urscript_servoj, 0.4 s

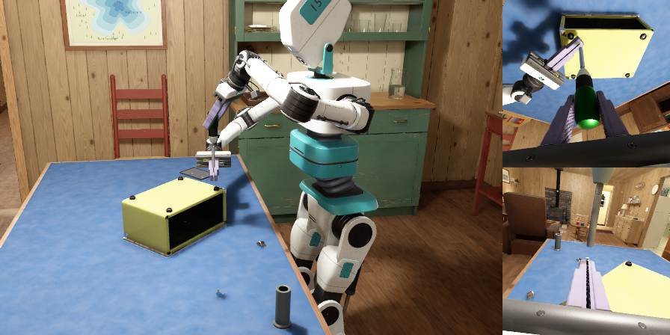R joints 36 50 -62 105 143 -26 88, 458 -10 206, 26 96 -13, 97 -26 0, 2. L joints 106 30 -78 109 91 -78 38, 466 -8 400, 39 -39 -83, 71 70 0, 38. Torso joints 390. Base. Camera 888 1642 829, -31 -89 -33, -95 32 1
servoj([0.6318, 0.8774, -1.0815, 1.8335, 2.5014, -0.4528, 1.5427]) # right
rq_move(251) # right
servoj([1.8582, 0.5235, -1.3574, 1.9091, 1.5811, -1.3543, 0.6633]) # left
rq_move(180) # left
set_torso([0.390])
set_base([0.000, 0.000, 0.0000])

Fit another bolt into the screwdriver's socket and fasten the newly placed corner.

servoj([0.6340, 0.8793, -1.0839, 1.8355, 2.4989, -0.4524, 1.5451]) # right
rq_move(248) # right
servoj([1.8523, 0.5270, -1.3599, 1.9170, 1.5740, -1.3502, 0.6670]) # left
rq_move(254) # left
set_base([0.000, 0.000, 0.0005])
